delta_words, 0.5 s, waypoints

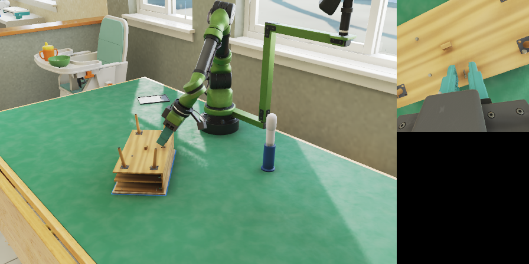R -121 610 1240, -50 86 6, 24 7 97, 20. Camera 717, 0 42 91, 100 0 0

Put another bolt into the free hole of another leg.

R right 2 near 2 tipaway 5 ccw 10 tipleft 4
